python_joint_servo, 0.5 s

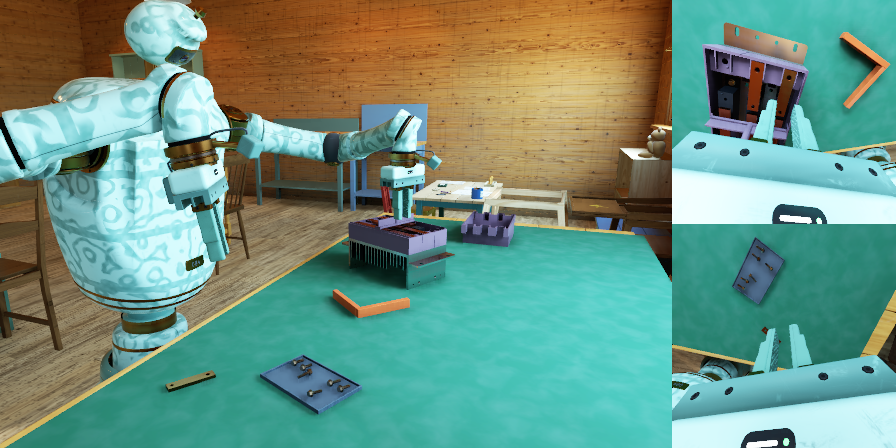R joints 93 66 -69 121 129 -117 68, 453 -289 252, 16 8 -98, 43 -90 -1, 17. L joints 77 52 -57 92 124 -132 -123, 533 335 183, 0 0 -100, -44 -90 0, 21. Torso joints 276. Base. Camera 879 -824 445, -40 89 -23, 91 41 -1
right.servo_j([1.617, 1.155, -1.199, 2.108, 2.253, -2.035, 1.178])
right.gripper.move(0.017)
left.servo_j([1.341, 0.899, -0.992, 1.609, 2.166, -2.306, -2.151])
left.gripper.move(0.021)
torso.move(0.276)
base.move(0.000, 0.000, 0.000)

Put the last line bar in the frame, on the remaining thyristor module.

right.servo_j([1.620, 1.147, -1.202, 2.106, 2.254, -2.039, 1.187])
left.servo_j([1.336, 0.899, -0.987, 1.601, 2.161, -2.303, -2.162])
base.move(0.005, 0.019, 0.000)
